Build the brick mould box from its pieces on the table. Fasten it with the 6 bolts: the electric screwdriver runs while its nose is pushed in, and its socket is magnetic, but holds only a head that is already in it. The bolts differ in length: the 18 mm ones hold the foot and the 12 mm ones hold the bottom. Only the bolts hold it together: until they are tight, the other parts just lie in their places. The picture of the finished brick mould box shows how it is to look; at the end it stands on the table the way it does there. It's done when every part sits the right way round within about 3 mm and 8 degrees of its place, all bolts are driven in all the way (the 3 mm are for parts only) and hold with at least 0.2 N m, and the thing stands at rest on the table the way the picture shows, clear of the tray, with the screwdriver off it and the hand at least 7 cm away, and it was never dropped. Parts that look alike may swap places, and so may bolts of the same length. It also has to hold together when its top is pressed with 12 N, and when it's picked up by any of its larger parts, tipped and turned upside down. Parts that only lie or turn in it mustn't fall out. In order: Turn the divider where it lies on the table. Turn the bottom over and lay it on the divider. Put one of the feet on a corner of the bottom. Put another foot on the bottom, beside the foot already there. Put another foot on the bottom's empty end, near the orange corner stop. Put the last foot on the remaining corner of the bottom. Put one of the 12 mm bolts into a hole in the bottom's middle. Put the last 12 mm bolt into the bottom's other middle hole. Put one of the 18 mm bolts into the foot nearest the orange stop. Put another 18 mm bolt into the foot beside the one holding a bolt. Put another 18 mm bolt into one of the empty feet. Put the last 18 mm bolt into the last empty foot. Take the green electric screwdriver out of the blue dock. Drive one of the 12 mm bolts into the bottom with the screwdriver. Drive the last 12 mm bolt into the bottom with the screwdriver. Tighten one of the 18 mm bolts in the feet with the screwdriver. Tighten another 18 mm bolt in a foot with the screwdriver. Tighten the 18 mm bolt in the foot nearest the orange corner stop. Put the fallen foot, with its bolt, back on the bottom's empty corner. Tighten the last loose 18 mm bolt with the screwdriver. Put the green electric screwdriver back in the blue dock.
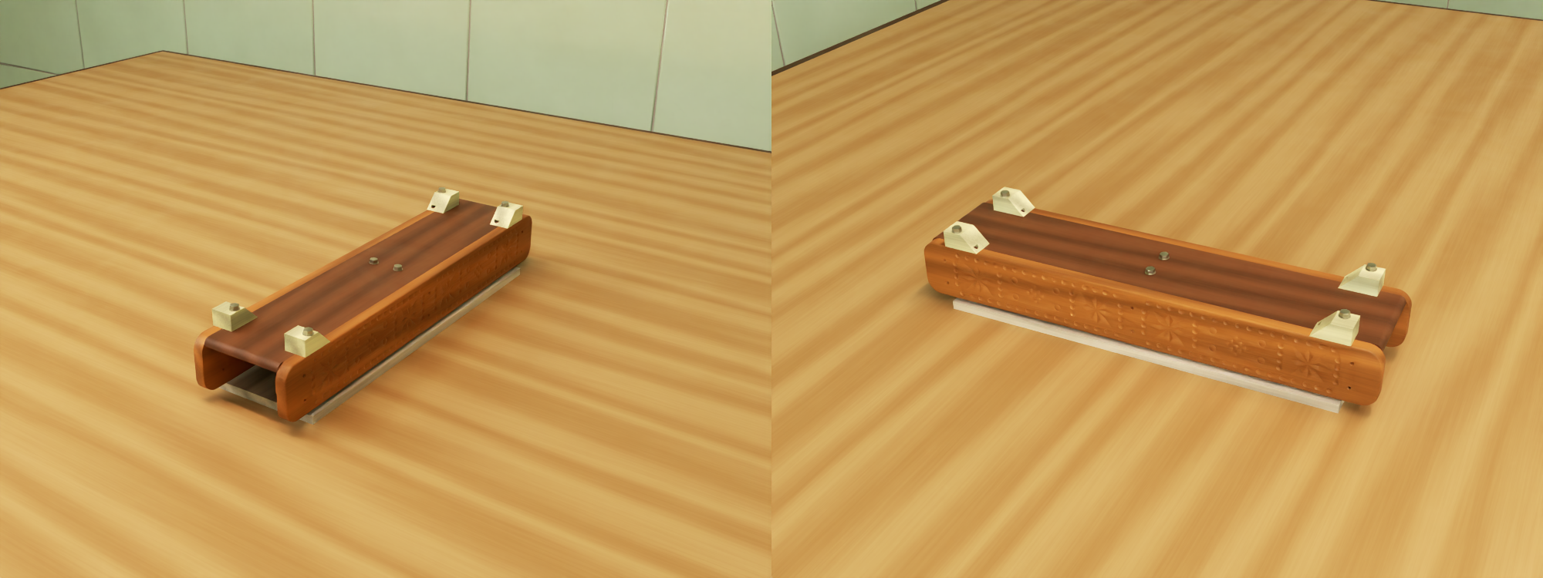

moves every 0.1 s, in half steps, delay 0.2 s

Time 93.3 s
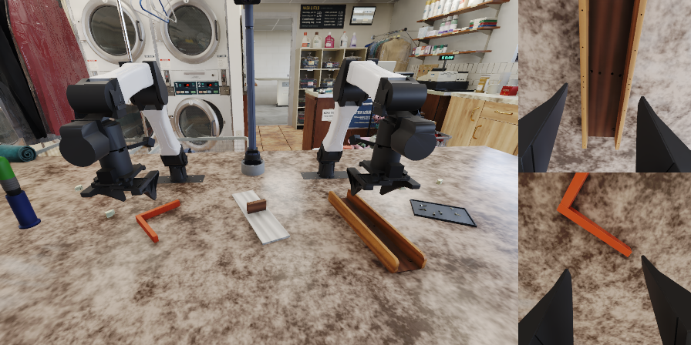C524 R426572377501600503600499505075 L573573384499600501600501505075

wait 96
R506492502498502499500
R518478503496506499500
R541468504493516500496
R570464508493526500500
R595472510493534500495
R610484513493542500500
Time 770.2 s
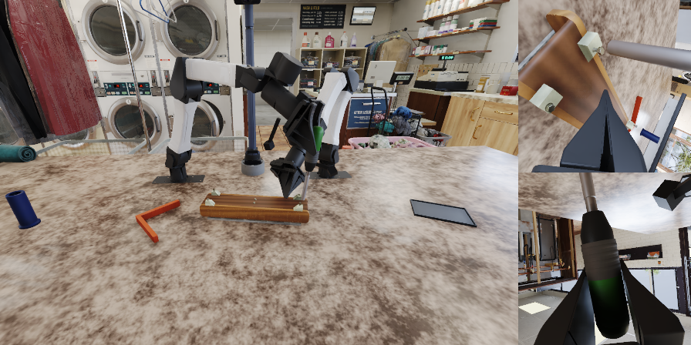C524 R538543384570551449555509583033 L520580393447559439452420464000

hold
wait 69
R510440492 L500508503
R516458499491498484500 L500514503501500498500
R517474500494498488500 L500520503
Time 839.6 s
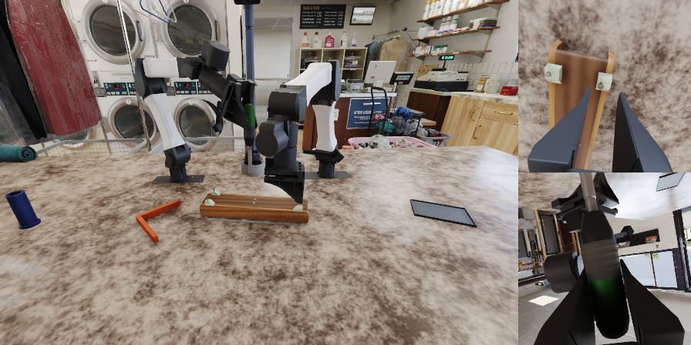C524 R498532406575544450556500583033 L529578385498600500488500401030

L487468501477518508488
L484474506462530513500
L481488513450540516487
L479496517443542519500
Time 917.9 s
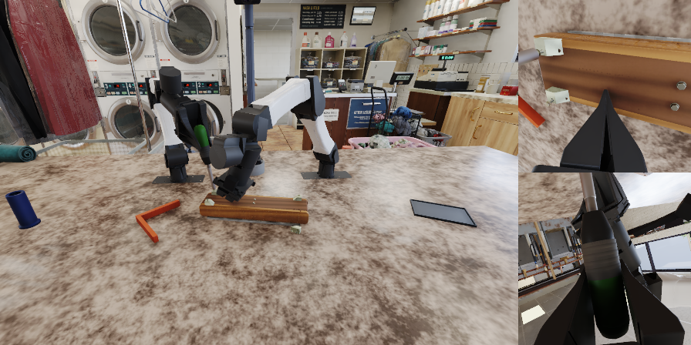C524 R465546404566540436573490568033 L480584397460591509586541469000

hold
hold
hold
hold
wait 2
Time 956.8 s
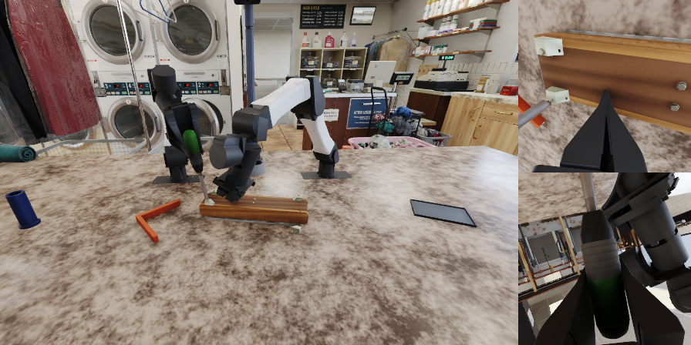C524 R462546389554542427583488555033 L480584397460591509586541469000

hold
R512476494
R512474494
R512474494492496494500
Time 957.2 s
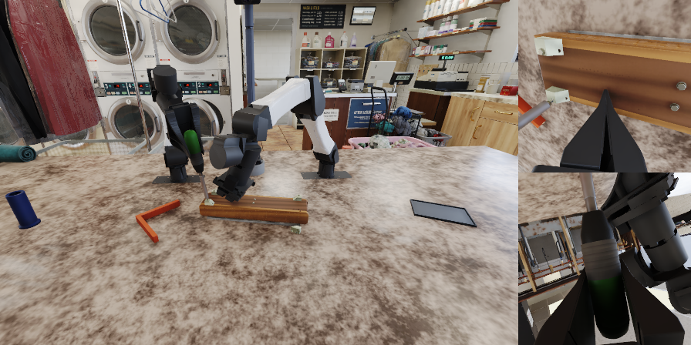C524 R463547389554542428583489555033 L480584397460591509586541469000

R512472494
hold
hold
hold
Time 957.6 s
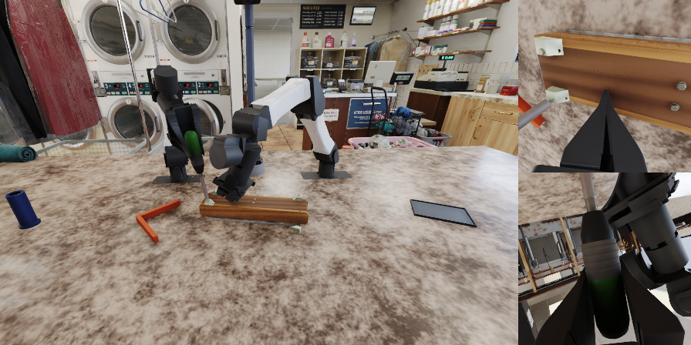C524 R463547388554543427583489555033 L480584397460591509586541469000

hold
hold
hold
hold
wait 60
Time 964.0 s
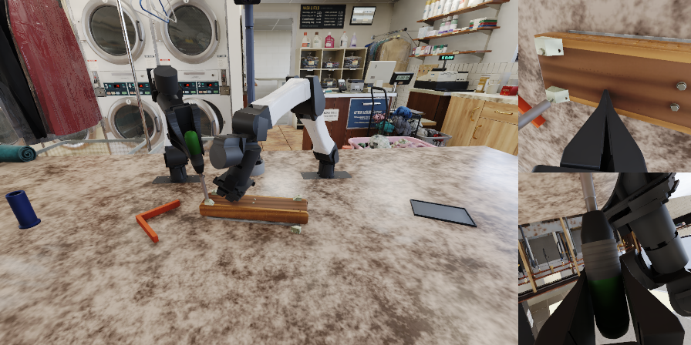C524 R463547388554543427583489555033 L480584397460591510586541469000

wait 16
R509474497489496495500
R508474503485496494500
R509476509483498496500
R514478508487498501500
R521480505491496506500
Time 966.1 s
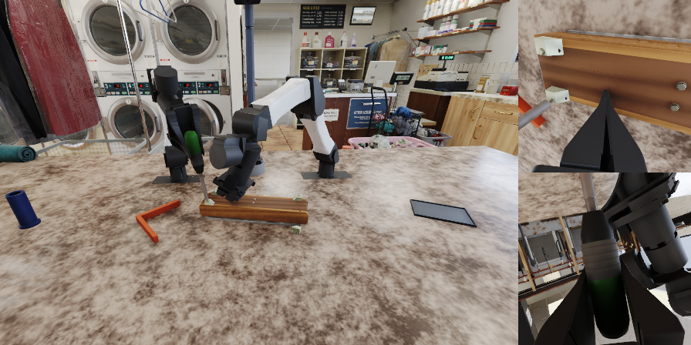C524 R463547389554541426583491556033 L480584397460591510586541469000

R521484505493496510500
R522486503495498511500
R522488503498498510500
R519490504498498510500
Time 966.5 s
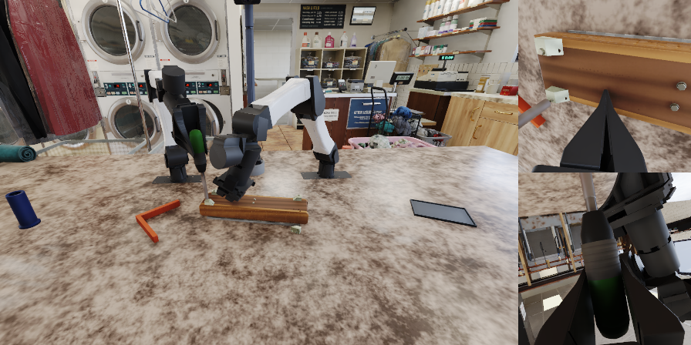C524 R465546390551543426583498556033 L480584397460591510586541469000

R517490504
R512492504498498503500
R509492501499498502500
hold
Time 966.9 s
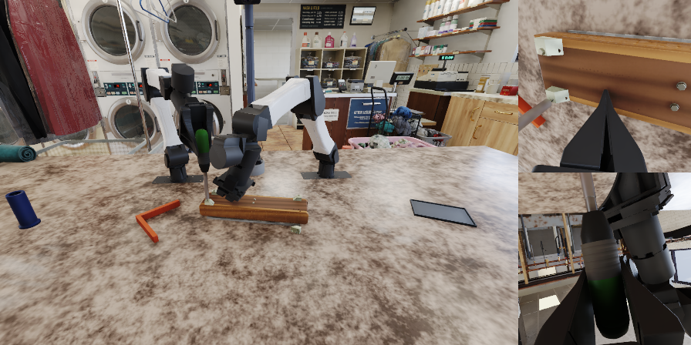C524 R467547391549545425583503556033 L480584397460591510586541469000

hold
hold
hold
hold
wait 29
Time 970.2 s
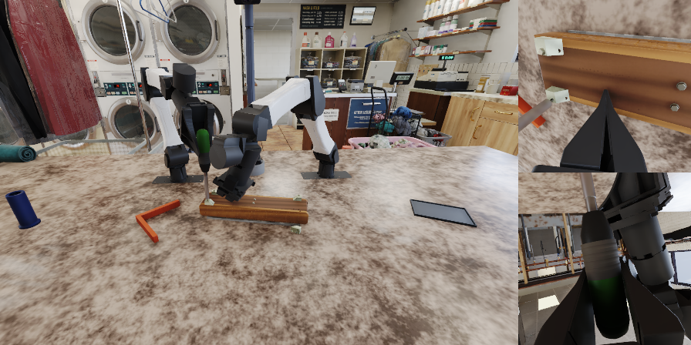C524 R467546391548545425583504556033 L480584397460591510586541469000

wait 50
R504484498497500498500
R504472488492502494500
R500482490495502497500
R495518504508502503500
R490552518519500511500
R483578527529500515500
R477592533535502520500
R474594533534502521500
R474592533
hold
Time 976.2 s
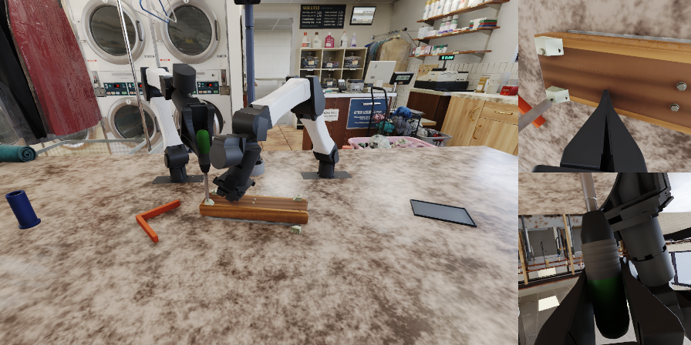C524 R467548390548547426583504556033 L480584397460591510586541469000

hold
hold
R476590534
hold
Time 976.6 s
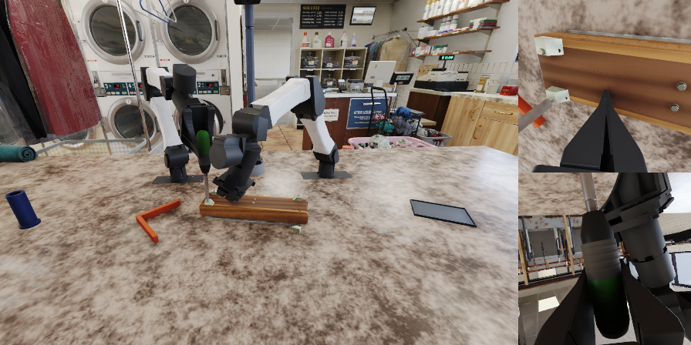C524 R467548390548547426583504556033 L480584397460591510586541469000

hold
hold
hold
R475590536533502518500
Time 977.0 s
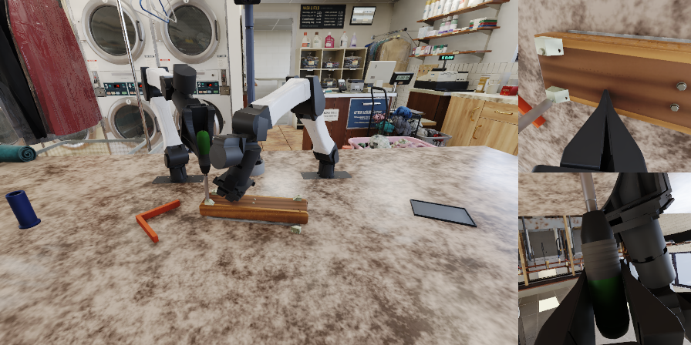C524 R467548390548547426583504556033 L480584397460591510586541469000

R474590538533502516500
hold
hold
R475590539532500517500
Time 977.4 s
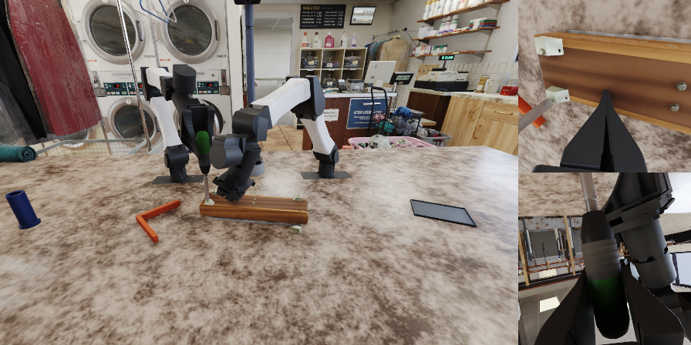C524 R467548390548547426583503555033 L480584397460591510586541469000

R474590538533500516500
hold
R474590538533502516500
R473590539
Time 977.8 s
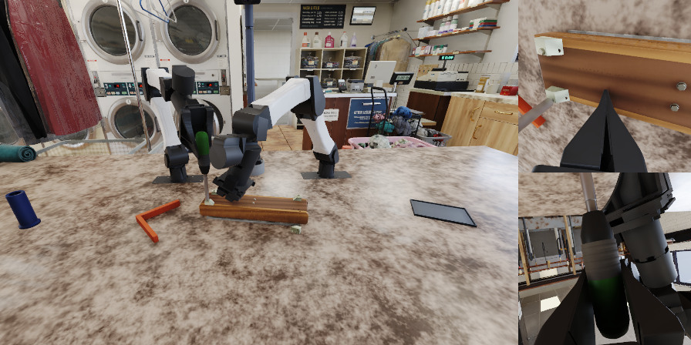C524 R467548390548546426583502555033 L480584397460591510586541469000

hold
R474592541
R473592539533500516500
hold
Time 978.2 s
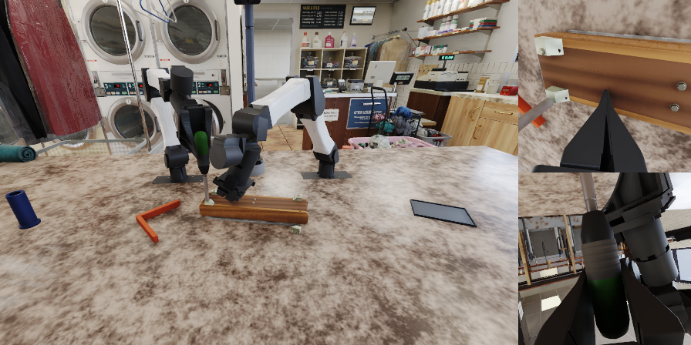C524 R466548390549545425583501555033 L480584397460591510586541469000

hold
hold
hold
R475592536
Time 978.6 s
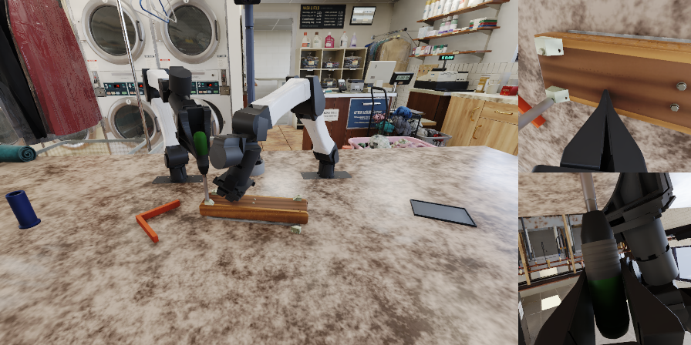C524 R466548391549545425583501555033 L480584397460591510586541469000

hold
hold
R475592539532502520500
hold
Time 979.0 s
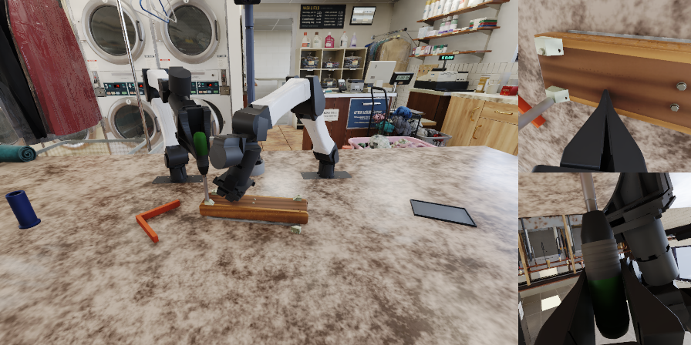C524 R466549390550545425583500556033 L480584397460591510586541469000

R475592539
hold
hold
hold
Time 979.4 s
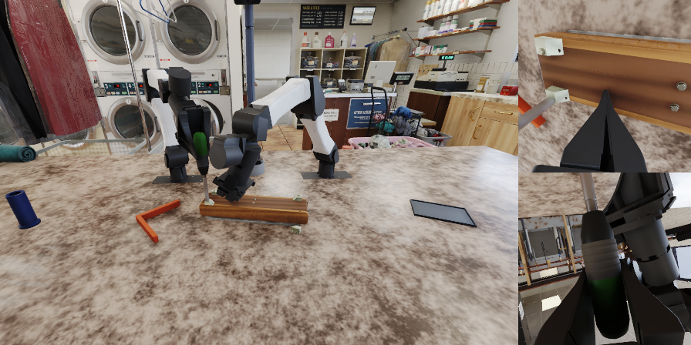C524 R466549391550545425583500555033 L480584397460591510586541469000

R475592539
hold
R477592540
hold
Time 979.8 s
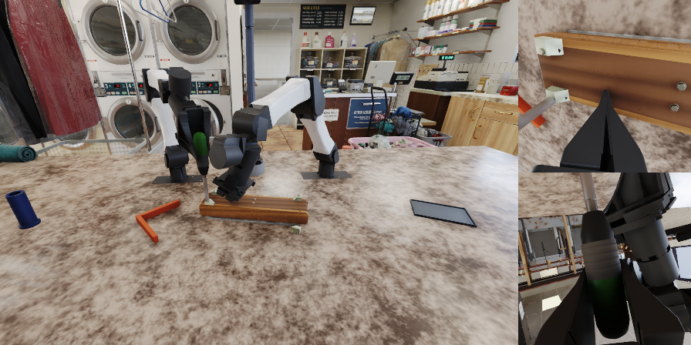C524 R466549391550545425583500555033 L480584397460591510586541469000

R477592540
R475594539
hold
R475592539
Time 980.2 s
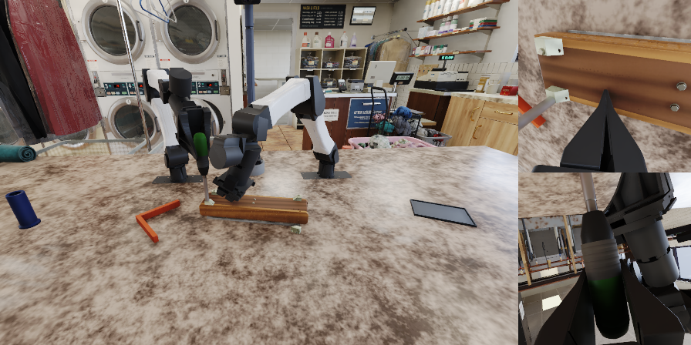C524 R466549391549545425583500555033 L480584397460591510586541469000

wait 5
R476590537
R482570529526502516500
R488546521519500511500
R493520510511500505500
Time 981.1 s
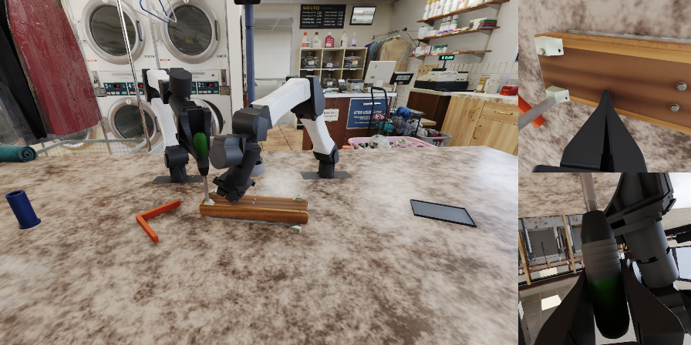C524 R466549391550544425583501556033 L480584397460591510586541469000

R499496502502500501500
R505472496493500495500
R508448489487500491500
R509434487484500489500
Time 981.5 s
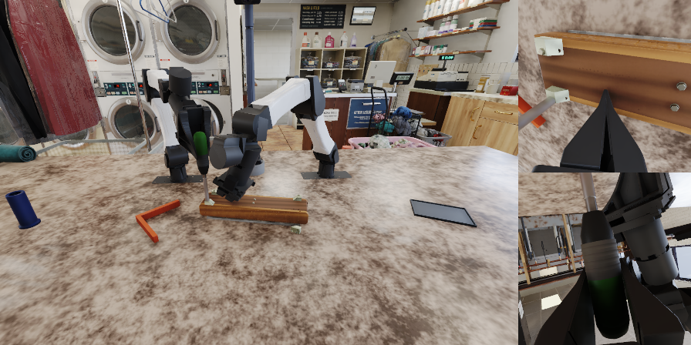C524 R466548391550543425583501555033 L480584397460591510586541469000

R512424486479500488500
R512414486478500487500
R511404484474500484500
R511404484
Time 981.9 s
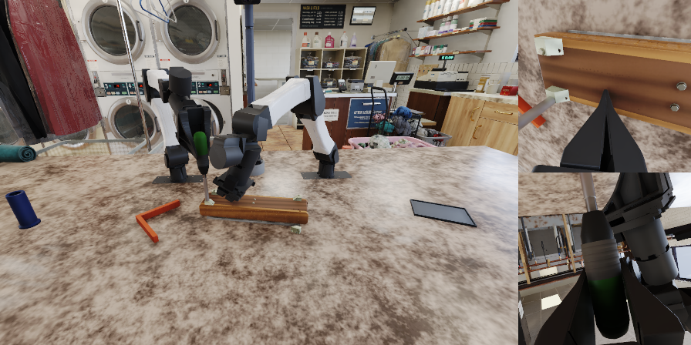C524 R466548391550543425583501555033 L480584397460591510586541469000

hold
hold
hold
hold
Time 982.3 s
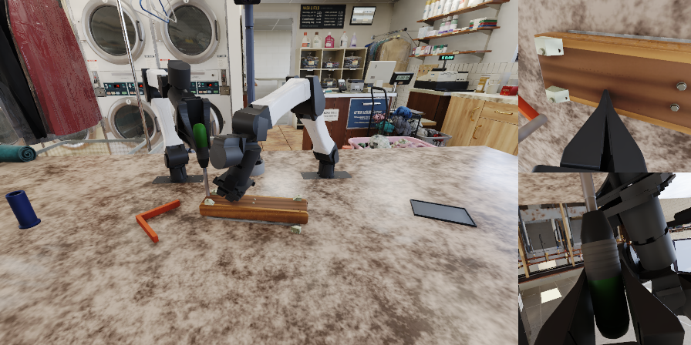C524 R467542390551539423583501555033 L480584397460591510586541469000

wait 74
L525576506503500478500
L519562504503500482500
L512550504502500487500
L507538505504500491500
L502524504503500495500
L498510506502500497500
L495494507500500500500
L497476505499500502514
L507470493502496501506
L527474475507488497500
L545480453512476496507
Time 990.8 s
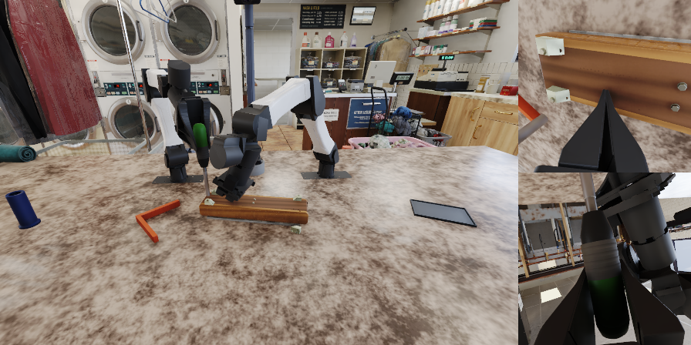C524 R467542390551539423583501555033 L480583397458590510585543470014

L562490429514466498520
L579506418518462498500
L583520419521460498509
L583528426523460499500
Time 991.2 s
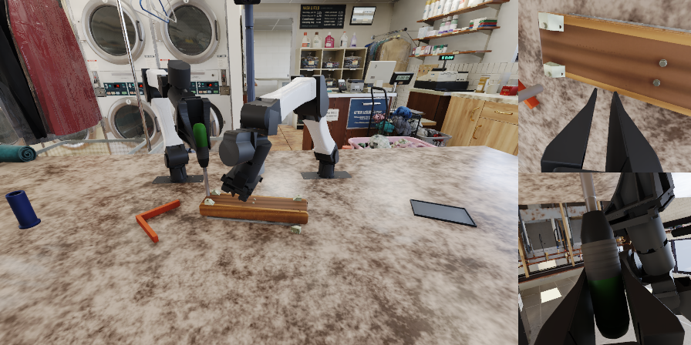C524 R467542390551539423583501555033 L487579390458590510588543482022

L582528431522462500509
L581522437519464501500
L572518445518466503500
L563516456515470503500
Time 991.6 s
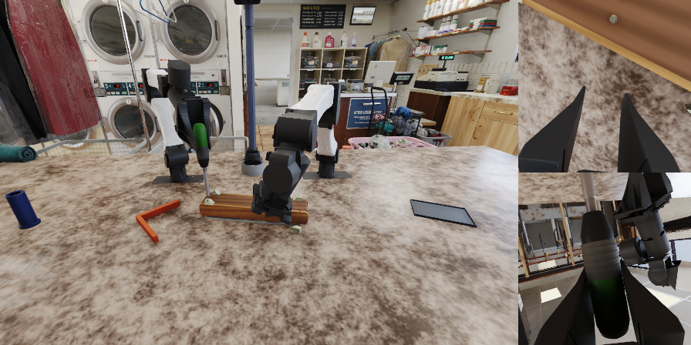C524 R467542390551539423583501555033 L505583374456589509590543512040

L553520466513476502500
L540526477512482501500
L527530485510486502500
L516524491
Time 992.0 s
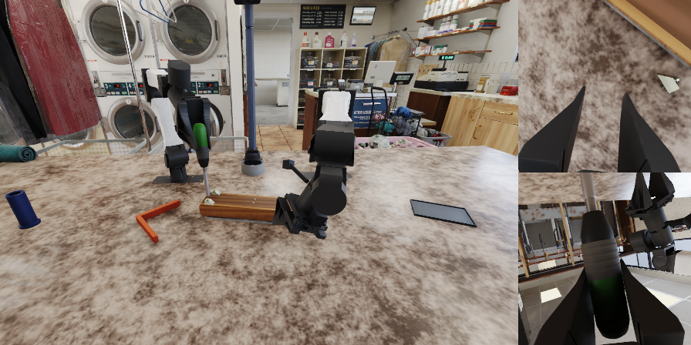C524 R467542390551539423583501555033 L516585366454588508586542530040

hold
L502514501
hold
hold
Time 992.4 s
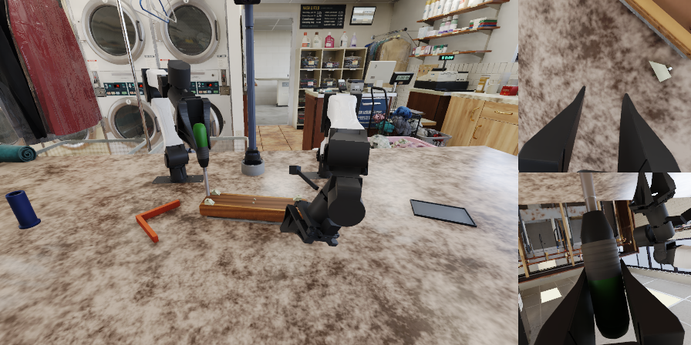C524 R467542390551539423583501555033 L519588364453588508584542534040

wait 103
L499508502503500500500
L498492506495508497500
L502478511487516491500
L505476521481530485500
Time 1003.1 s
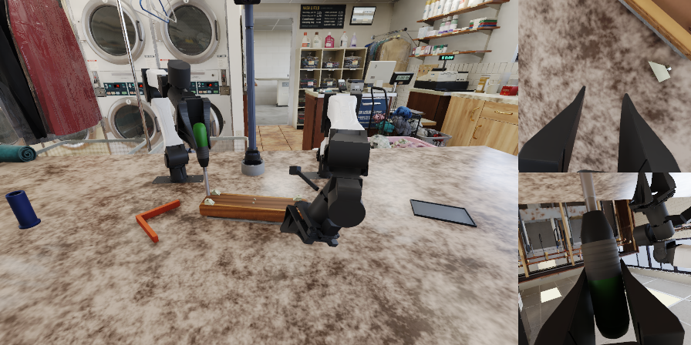C524 R467542390551539423583501555033 L519588365454588508585541533040

L507478532479540478500
L510480538477550474500
L514482539475554470500
L517486531475554470500
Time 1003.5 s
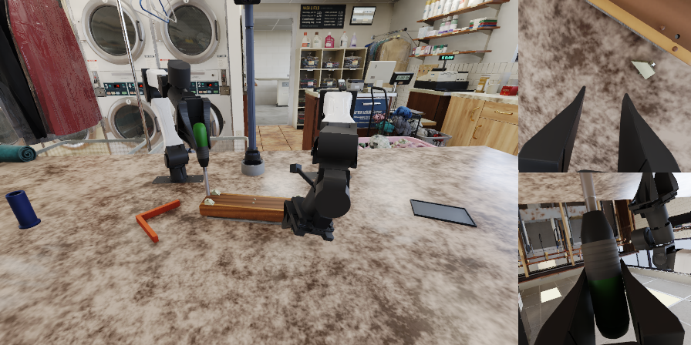C524 R467542390551539423583501555033 L520587369465593508593534513040

L519492525478552472500
L515494518483544476500
L512492514487534481500
L509492509489526485500
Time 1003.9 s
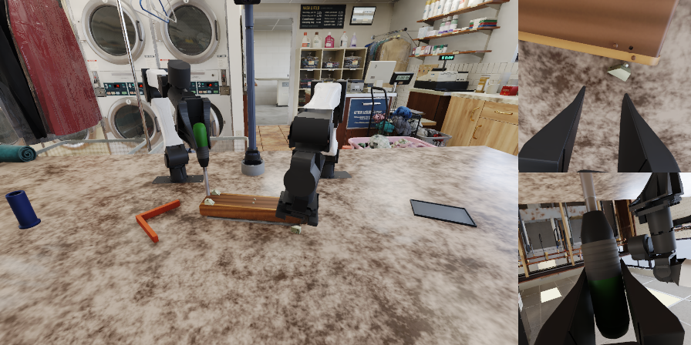C524 R467542390551539423583501555033 L523587374485599503596515477040

L505492506491522489500
L503496502493516493500
L502498501493512495500
L502498501495510497500
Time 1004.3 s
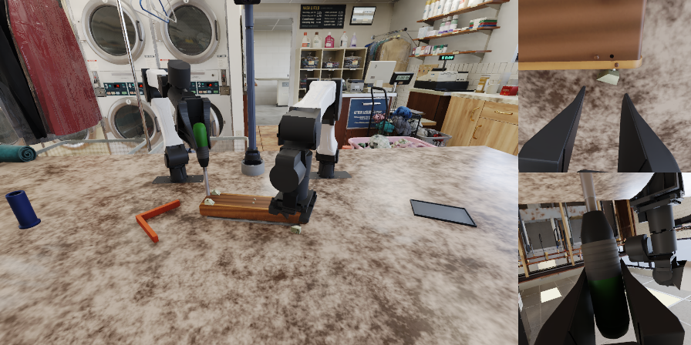C524 R467542390551539423583501555033 L525587376495600500592504462040

L500498500
L498496499
L498494499496504499500
hold
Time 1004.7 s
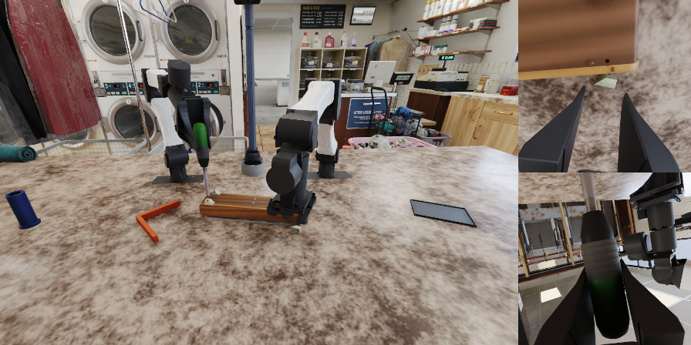C524 R467542390551539423583501555033 L525589376497600500591502458040

hold
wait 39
L500496497496502499503
L498506499
L500516500498504499495
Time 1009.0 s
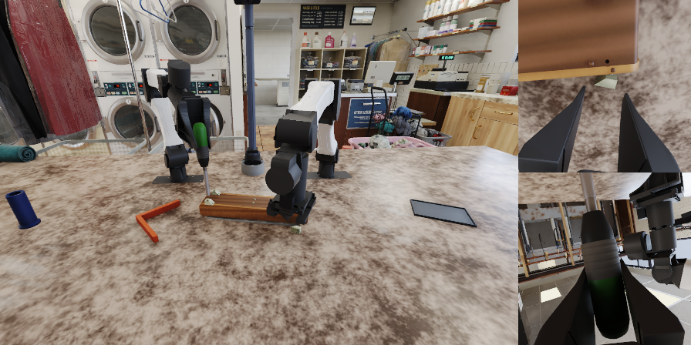C524 R467542390551539423583501555033 L525589376498600500590502457040

L500526503
L500532503500504497500
L499536504502502497500
L499530504502502497496
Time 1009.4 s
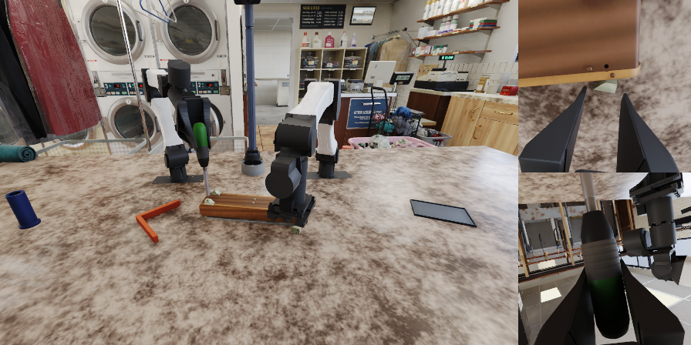C524 R467542390551539423583501555033 L525592376498600500590502457038

L500530503
L502528504
hold
hold
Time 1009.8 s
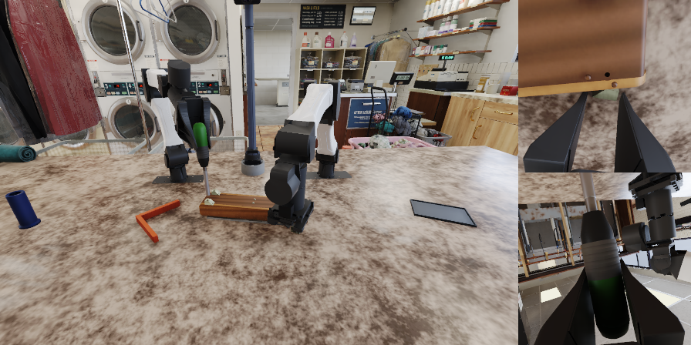C524 R467542390551539423583501555033 L525596376498600499590501457034

L499516504502502497487
hold
hold
hold
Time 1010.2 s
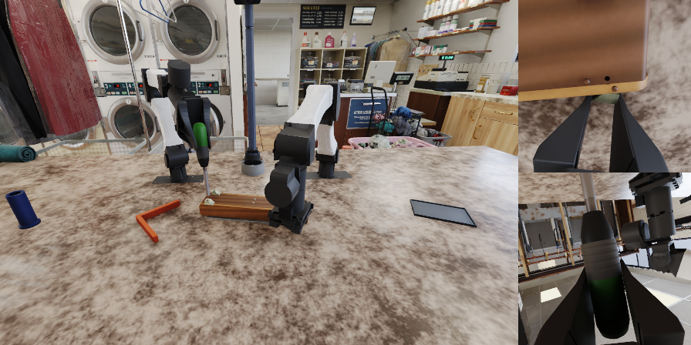C524 R467542390551539423583501555033 L525596376499600499590501457024

L499516504503502500496
hold
L499516504
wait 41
L502504501501498498500
L505484496501494498500
L511456495500488500500
L521424495496482502500
L545418509494472501500
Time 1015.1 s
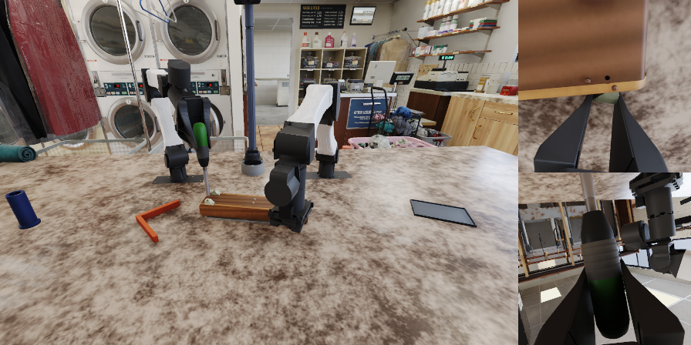C524 R467542390551539423583501555033 L526595377499600500591501458024

L568418528494462501500
L583432546494454501500
L585452559497450500500
L583480570498448499500
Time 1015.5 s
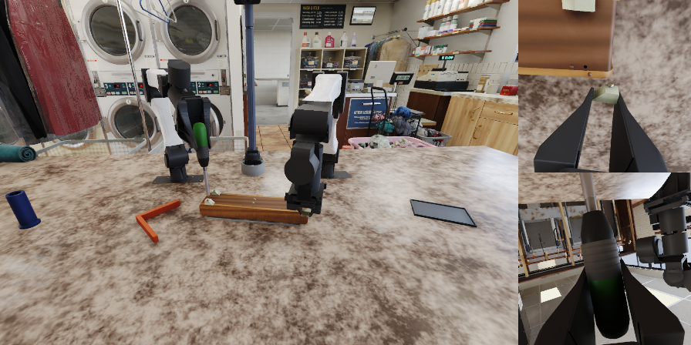C524 R467542390551539423583501555033 L535583379499600499597500476024

L578508574500448500500
L568530574500450500500
L557542572500454500500
L543548561497462500500
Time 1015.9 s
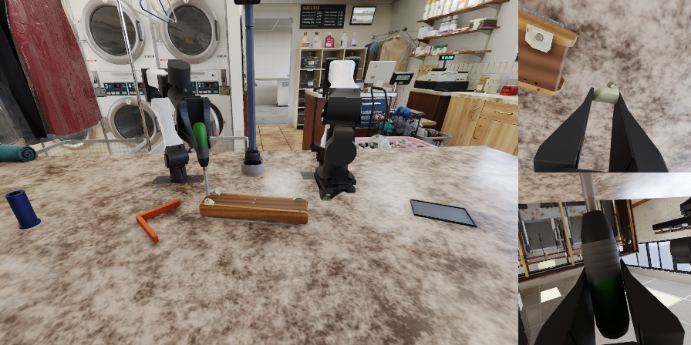C524 R467542390551539423583501555033 L552582394500600499599500512024

L529548549497470500500
L518546534497480500500
L511540522498488499500
L510534514500492500500
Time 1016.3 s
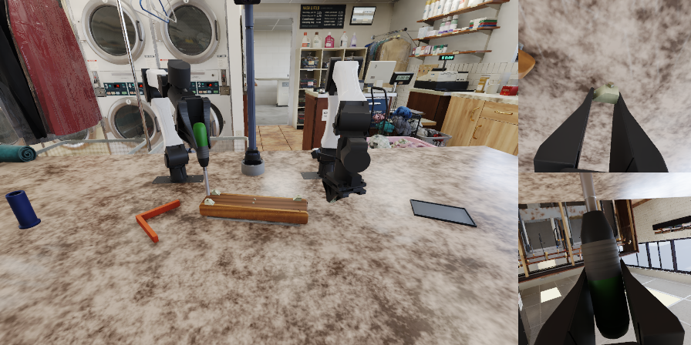C524 R467542390551539423583501555033 L558591404500600499595500532024

L508528513503494500500
L507522507
L504518505
L505516503
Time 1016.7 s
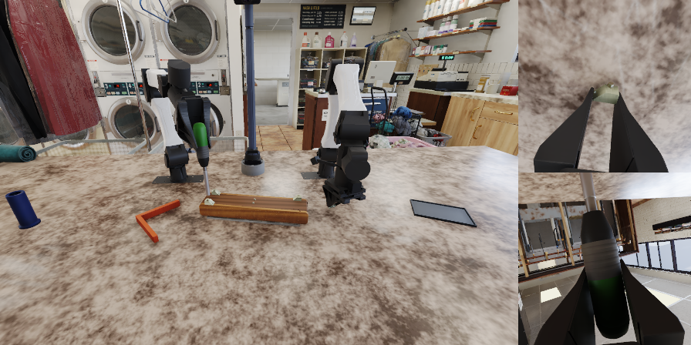C524 R467542390551539423583501555033 L559596406501600500594500534024

hold
hold
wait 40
L502514504503498500515
L501514506503498500514
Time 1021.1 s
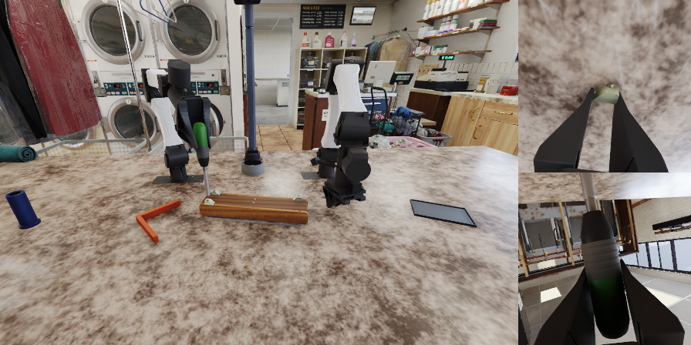C524 R467542390551539423583501555033 L559597406500600500594500534024

L502510504501500498500
L501498498498500499500
L501492496496500499500
L498492496491498499500
L495494497483498496500
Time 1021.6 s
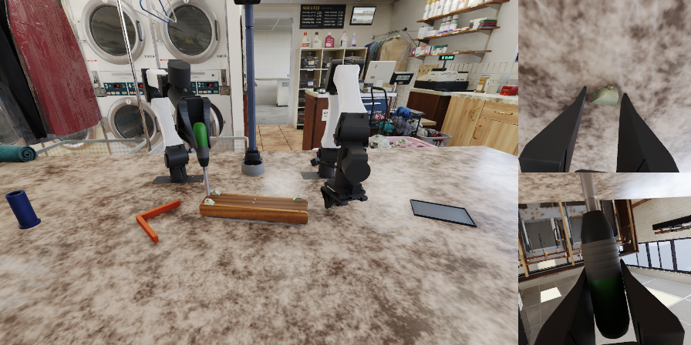C524 R467542390551539423583501555033 L559597406500600500594500534038

L497494498476500493500
L497494498470500491500
L500492497464500489500
L501492498459500486500
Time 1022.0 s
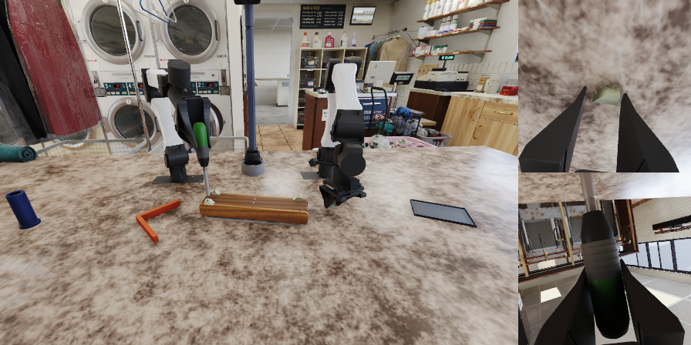C524 R467542390551539423583501555033 L558596406504599487594501534038

L500494500454498485500
L500496500454498485500
L500498500456498486500
L500498500456498486500
